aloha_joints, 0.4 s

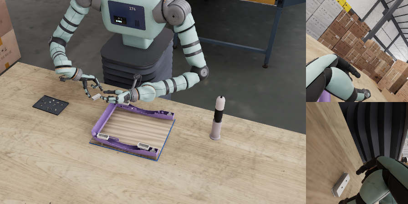R joints 24 34 -31 108 119 -105 -90, 335 -78 34, 23 54 -81, -92 38 0, 42, tips 13 2 104, 13 76 106, 6 36 62. L joints 13 32 -35 107 18 5 94, 456 45 144, 18 -98 3, -98 -18 -12, 18, tips 13 -18 105, 13 -60 106, 5 -36 63. Torso joints 240. Base. Camera 1512 696 1132, -71 -28 -64, -37 93 1
[0.221, 0.558, -0.606, 1.875, 0.306, 0.080, 1.647, 0.22, 0.013, -0.018, 0.105, 0.013, -0.060, 0.106, 0.005, -0.036, 0.063, 0.418, 0.592, -0.550, 1.882, 2.069, -1.825, -1.574, 0.52, 0.013, 0.002, 0.104, 0.013, 0.076, 0.106, 0.006, 0.036, 0.062, 0.240, 0.000, 0.000, 0.000]

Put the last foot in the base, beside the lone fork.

[0.221, 0.558, -0.606, 1.875, 0.306, 0.080, 1.647, 0.22, 0.013, -0.018, 0.105, 0.013, -0.061, 0.106, 0.005, -0.036, 0.062, 0.391, 0.567, -0.550, 1.834, 2.030, -1.810, -1.628, 0.52, 0.013, 0.002, 0.104, 0.013, 0.077, 0.106, 0.006, 0.037, 0.062, 0.240, 0.000, 0.000, 0.000]
